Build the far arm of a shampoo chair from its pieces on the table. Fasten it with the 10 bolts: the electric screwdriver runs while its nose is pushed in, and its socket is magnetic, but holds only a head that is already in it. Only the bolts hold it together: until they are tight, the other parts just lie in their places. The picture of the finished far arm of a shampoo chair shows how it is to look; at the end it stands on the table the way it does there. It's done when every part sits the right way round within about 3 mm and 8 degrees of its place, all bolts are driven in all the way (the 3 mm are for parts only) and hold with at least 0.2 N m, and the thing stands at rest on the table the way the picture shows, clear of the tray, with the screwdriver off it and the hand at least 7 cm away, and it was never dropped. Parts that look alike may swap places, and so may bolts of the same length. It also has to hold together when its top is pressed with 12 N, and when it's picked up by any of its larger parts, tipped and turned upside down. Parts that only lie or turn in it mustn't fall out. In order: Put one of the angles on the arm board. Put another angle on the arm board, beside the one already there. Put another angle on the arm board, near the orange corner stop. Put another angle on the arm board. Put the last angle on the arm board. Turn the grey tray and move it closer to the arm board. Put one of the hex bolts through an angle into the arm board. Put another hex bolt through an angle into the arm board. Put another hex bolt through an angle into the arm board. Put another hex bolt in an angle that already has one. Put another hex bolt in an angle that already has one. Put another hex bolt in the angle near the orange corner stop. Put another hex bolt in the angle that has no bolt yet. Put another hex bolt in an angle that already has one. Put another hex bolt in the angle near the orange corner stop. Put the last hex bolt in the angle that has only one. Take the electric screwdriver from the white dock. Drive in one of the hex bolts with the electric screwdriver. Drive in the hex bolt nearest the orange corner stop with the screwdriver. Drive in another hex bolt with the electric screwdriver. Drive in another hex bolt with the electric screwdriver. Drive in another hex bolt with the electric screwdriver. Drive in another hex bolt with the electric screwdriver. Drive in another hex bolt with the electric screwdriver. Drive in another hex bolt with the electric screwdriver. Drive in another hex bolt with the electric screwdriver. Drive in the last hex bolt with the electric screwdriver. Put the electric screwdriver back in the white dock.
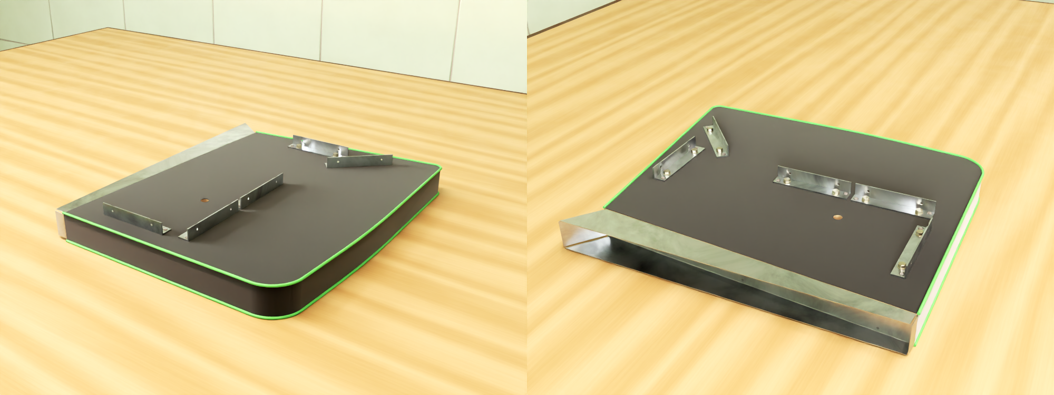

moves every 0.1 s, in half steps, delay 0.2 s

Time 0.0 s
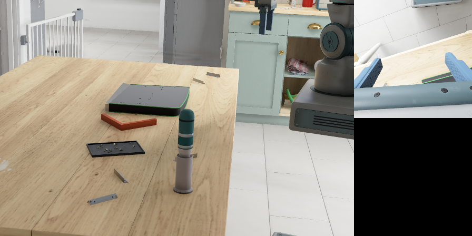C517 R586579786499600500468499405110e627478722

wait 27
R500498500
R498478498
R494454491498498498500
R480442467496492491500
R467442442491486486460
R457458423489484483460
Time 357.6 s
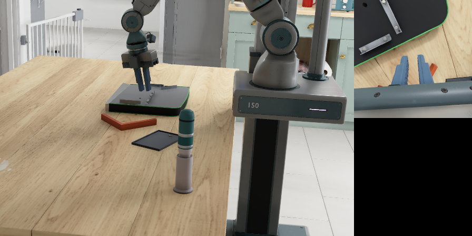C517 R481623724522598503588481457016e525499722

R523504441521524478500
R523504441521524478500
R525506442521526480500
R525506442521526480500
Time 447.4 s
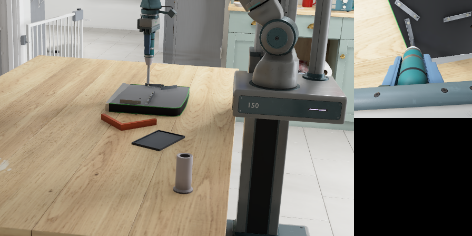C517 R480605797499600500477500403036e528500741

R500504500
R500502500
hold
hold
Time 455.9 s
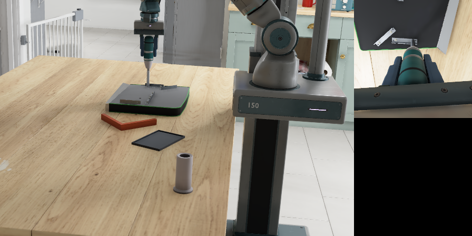C517 R479609797500600502400500494036e519506734

R514466501
R528472504
R552488507498500500500
R564502507
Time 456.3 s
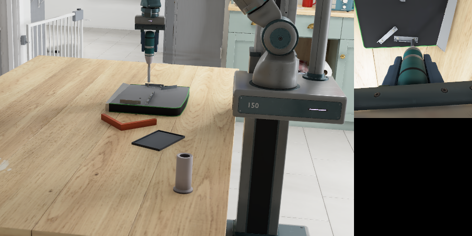C517 R480603797500600502400500494036e522503733

R546512506
R518512502
R502508500500500500500
hold
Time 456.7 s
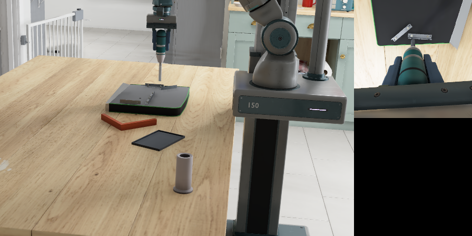C517 R490603798500600501400500494036e527499734

hold
hold
hold
hold
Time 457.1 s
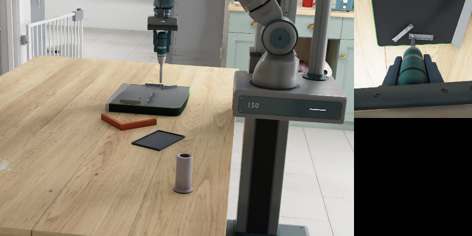C517 R491604798500600501400500494036e526499734

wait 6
R499498494
R499500485502500498500
R499502484
R498504489
R499506496
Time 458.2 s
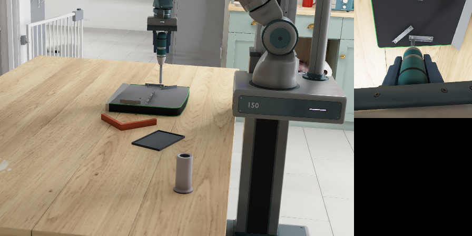C517 R491605796501600502400501494036e526499733

R500506498
R502504500
R502502500
R500502500
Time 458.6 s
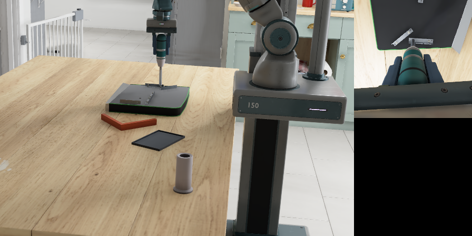C517 R491606795501600502400501494036e526499732

hold
hold
hold
hold
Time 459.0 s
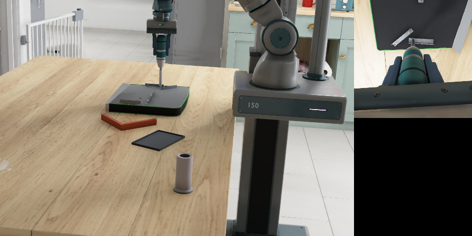C517 R491607796501600502400501494036e526500733

hold
hold
R500500500500496500500
R500500500500482500500
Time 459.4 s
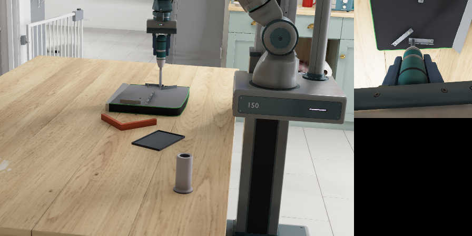C517 R491607796501600502400501494036e526500733

R500500500500468500500
R502500500500462500500
R502500500500462500500
R502500500500462500500
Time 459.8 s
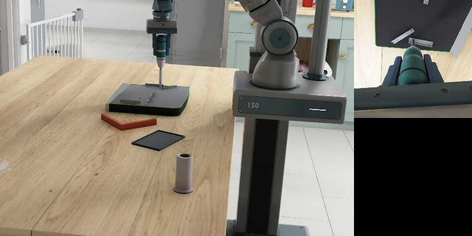C517 R491607796501600502402501482036e526499734

R500500498502462500500
R500500500502462500500
R500500500500462500500
R500500500500462500500
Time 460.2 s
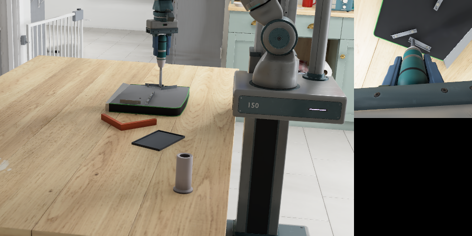C517 R491607795500600502411501455036e529498735

R500500500500462500500
R500500500500462500500
R500500502500466502500
hold
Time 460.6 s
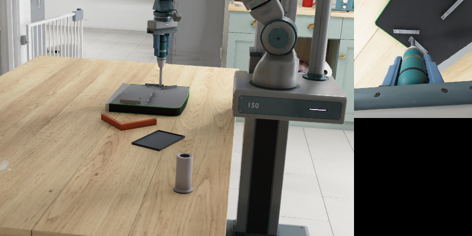C517 R492607795499600502428501431036e531497737

hold
R498500500502500500500
hold
R500500500
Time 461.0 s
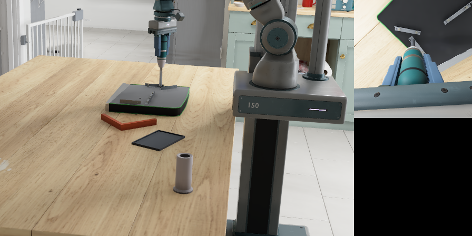C517 R492607796499600501439500421036e532496739

hold
hold
hold
hold
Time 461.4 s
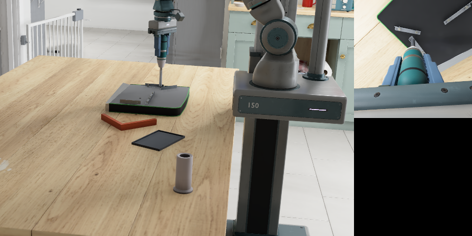C517 R492607796499600502439501421036e532496739

hold
hold
hold
hold
